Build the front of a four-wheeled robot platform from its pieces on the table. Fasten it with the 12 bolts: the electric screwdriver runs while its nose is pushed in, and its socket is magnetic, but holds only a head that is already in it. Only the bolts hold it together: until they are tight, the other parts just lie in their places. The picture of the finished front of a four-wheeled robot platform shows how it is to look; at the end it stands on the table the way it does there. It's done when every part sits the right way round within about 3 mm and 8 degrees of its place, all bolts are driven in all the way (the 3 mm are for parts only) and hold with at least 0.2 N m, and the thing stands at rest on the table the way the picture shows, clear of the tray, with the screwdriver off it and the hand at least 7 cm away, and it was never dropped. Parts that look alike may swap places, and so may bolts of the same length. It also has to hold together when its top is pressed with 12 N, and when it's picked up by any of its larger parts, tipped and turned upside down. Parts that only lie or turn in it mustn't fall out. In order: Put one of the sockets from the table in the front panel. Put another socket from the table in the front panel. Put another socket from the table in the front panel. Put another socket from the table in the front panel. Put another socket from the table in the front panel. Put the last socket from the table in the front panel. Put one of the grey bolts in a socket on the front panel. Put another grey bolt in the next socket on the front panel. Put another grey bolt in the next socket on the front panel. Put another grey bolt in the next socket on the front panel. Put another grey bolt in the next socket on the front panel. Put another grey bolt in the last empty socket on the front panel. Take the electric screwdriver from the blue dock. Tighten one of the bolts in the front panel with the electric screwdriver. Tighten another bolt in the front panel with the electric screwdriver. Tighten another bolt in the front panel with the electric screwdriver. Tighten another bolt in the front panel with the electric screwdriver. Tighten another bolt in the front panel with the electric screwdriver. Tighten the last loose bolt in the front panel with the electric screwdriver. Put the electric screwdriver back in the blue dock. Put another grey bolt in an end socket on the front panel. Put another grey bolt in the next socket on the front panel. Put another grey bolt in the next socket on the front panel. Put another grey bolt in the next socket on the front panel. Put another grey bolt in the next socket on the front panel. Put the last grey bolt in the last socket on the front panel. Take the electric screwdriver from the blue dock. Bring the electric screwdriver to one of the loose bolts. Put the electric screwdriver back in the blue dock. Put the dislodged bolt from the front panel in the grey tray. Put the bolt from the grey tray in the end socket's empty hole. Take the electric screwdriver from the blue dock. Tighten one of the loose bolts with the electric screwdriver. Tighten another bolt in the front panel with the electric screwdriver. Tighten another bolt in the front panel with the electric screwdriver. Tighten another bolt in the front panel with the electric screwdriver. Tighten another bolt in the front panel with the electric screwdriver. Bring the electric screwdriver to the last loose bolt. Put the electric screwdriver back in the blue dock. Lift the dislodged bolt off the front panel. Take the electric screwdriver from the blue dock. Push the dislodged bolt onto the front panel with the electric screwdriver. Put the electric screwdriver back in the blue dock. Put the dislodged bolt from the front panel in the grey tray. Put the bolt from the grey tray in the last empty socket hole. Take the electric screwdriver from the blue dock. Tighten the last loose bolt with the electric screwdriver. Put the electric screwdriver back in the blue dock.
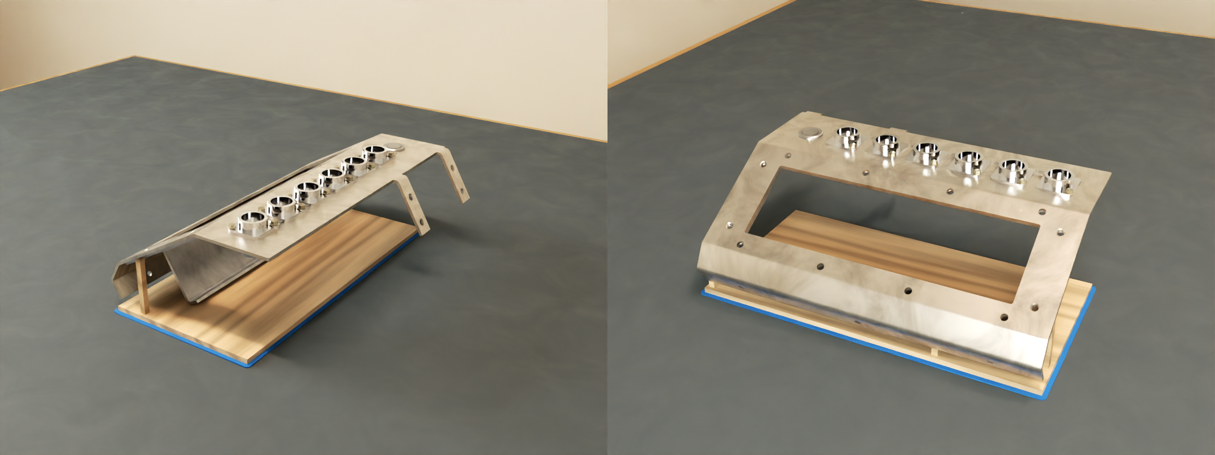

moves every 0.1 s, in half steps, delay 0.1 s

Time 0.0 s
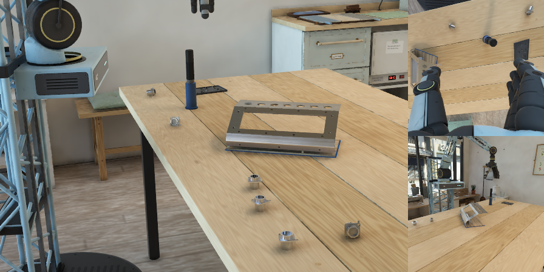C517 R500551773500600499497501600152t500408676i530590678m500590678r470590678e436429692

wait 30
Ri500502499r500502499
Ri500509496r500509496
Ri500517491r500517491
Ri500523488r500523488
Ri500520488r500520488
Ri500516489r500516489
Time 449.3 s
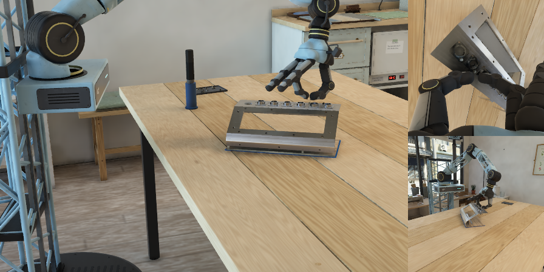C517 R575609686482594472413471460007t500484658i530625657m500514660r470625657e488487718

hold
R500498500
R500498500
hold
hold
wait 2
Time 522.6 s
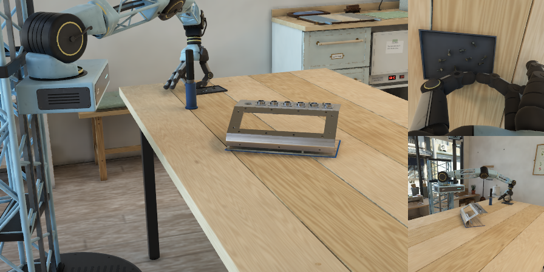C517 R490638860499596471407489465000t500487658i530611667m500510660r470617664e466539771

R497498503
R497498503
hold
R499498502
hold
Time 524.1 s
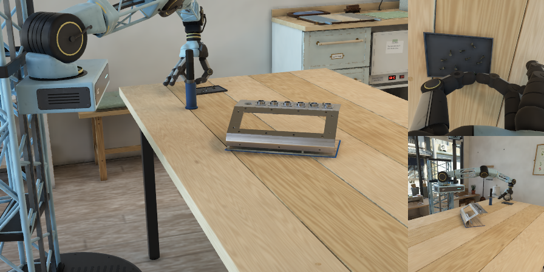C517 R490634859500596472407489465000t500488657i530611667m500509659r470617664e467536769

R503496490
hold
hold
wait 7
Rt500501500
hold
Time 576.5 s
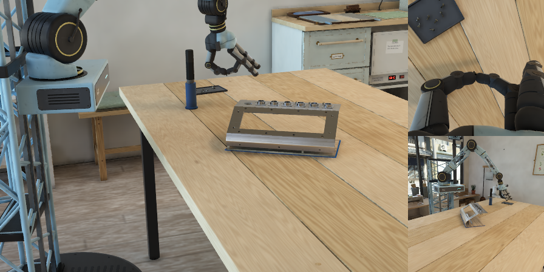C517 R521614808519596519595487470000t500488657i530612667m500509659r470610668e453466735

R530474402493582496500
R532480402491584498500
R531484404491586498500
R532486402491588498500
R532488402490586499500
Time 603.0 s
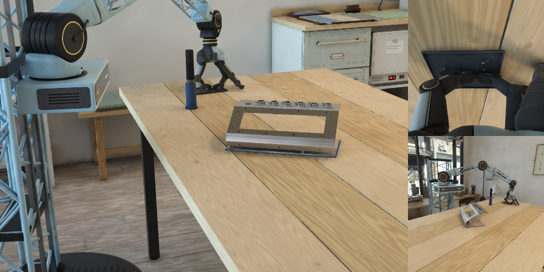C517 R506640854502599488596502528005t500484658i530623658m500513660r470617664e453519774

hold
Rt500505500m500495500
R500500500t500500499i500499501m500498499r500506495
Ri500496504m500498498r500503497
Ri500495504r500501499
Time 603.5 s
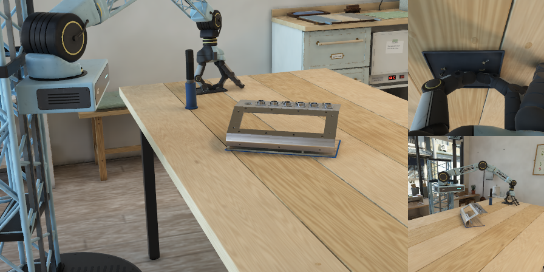C517 R506639854501599488596502528000t500488659i530625657m500510661r470619662e453519774

Rr500498501
Ri500497503r500495504
Rt500501499r500494504
Ri500499501r500495504
hold
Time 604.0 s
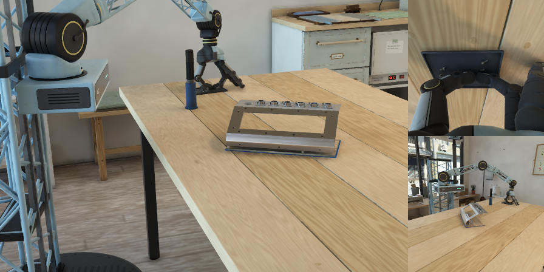C517 R507640854502599488596501528000t500487658i530620661m500510660r470617663e453518774

hold
Ri500498502
R500494497503498503500
R500488497509496502500
R502484491522494502500
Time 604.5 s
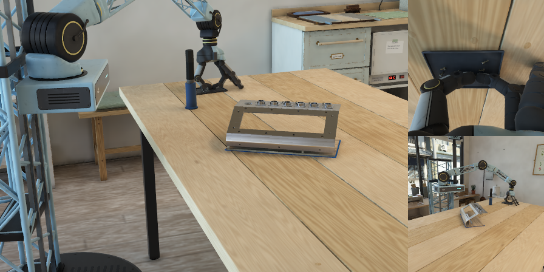C517 R506639854502599490596501529000t500487657i530620661m500510660r470614665e453517773

R504484485534494500500
R507484480541492501500
R506492477541492501500
R511502475536494501500
R510506479523496501500
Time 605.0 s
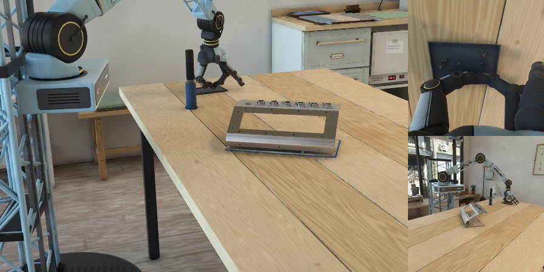C517 R508637851501598521593492535000t500487657i530619662m500510660r470614665e460498759

R506506490
hold
hold
R501500498502500501500
hold
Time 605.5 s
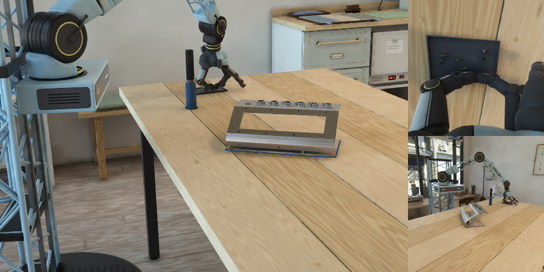C517 R509638849500596527593490535000t500487657i530619662m500510660r470614665e466496753

hold
hold
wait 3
R500500497r500499500
R501502496t500502499i500499501r500498501
R501504496i500498501m500498499r500498501
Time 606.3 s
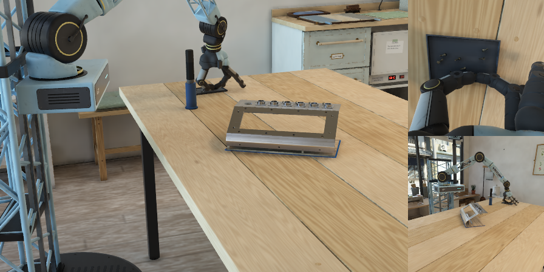C517 R509638849500596528593490535000t500487657i530619662m500510660r470613666e466496753

R501504496r500498501
R501502496i500499501
R501500496i500495503r500499501
hold
R501498496i500497502r500499501
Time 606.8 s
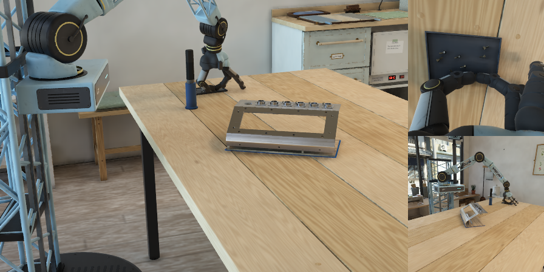C517 R509639848500596528593490535000t500487657i530614665m500510660r470611667e467496752

R503498497i500498502
R503498497
R503498497
Ri500501499
R503498497
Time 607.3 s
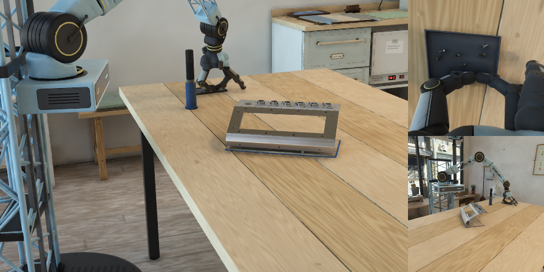C517 R510638847500596528593490535000t500487657i530611668m500510660r470610668e467495752

R503498497
R503498497i500499500
R503498497i500498501
hold
R500498497t500501500
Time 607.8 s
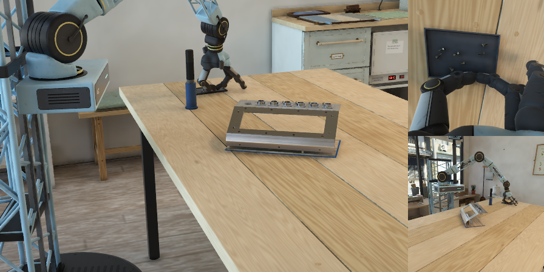C517 R510638847500596528593490535000t500487657i530611667m500509660r470610668e468495751

hold
R501496498
hold
R500494500
R498492499
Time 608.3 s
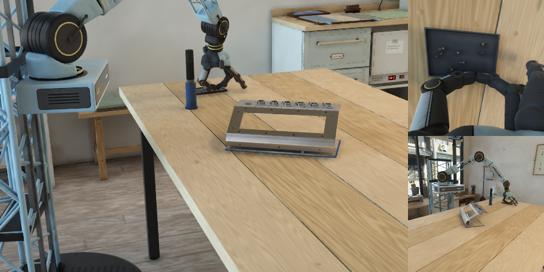C517 R510638846500596528593490535000t500488657i530611667m500510660r470610668e468495751

R499488502
R498486506
R491486514
R489488517
R492492516
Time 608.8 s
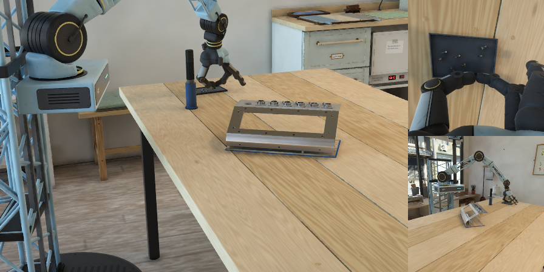C517 R509635848500596528593490535000t500488657i530611667m500510660r470610668e466493751

R495496512
R496498505
hold
hold
R500500500
hold
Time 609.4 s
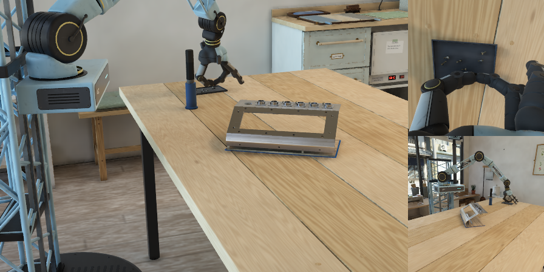C517 R508634850500596528593490535000t500488657i530611667m500510660r470610668e465494752

hold
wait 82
R493500505495502496500
R487498513491502489500
R478502523484502482500
R475508526479504475500e411514569
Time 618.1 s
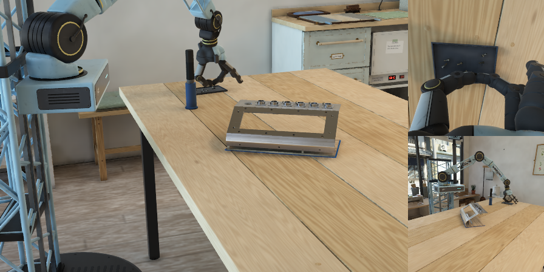C517 R506634852505597523593487535000t500488657i530611667m500510660r470610668e461494756

R474514528479506472500e414522566
R480518520484504476500m500497499
R488520514489502483500
R494516508
R497510503
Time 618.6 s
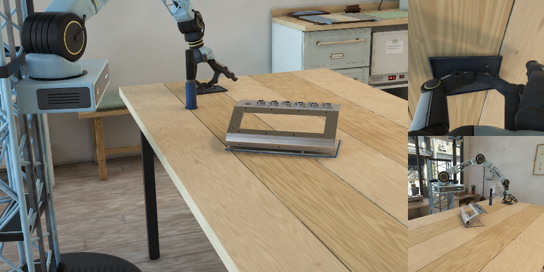C517 R502638857523597509590475534000t500488657i530611667m500509660r470610668e442499770

R501508498
Rt500501500
hold
hold
hold
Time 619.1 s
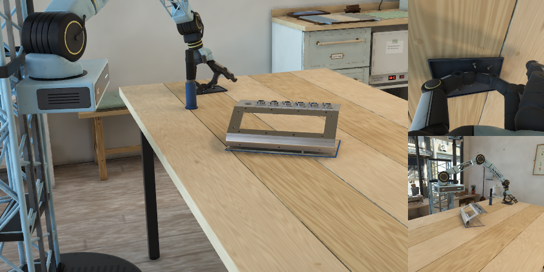C517 R502639857524597509590475535000t500489657i530611667m500508659r470610668e441500772

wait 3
Rt500499500i500502499m500499499r500503498
Rt500497501i500508494m500503500r500509494
Rt500495501i500512490m500506501r500513491
Rt500494501i500511491m500506501r500511491
Rt500494501
Rt500495501m500502500r500503497
Rt500495501
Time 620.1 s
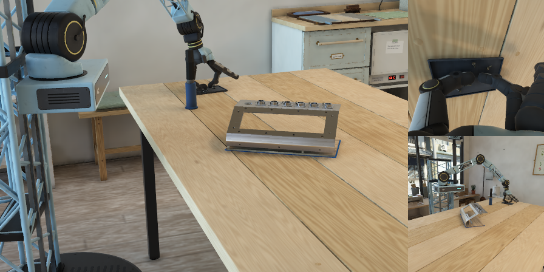C517 R502639857524597509590475535006t500485657i530623658m500514660r470621660e441500772

Rr500503497
R498496499r500503497
R500490497t500497502
R501480496499500504500t500499502r500503497
R504474493497500510500t500502500
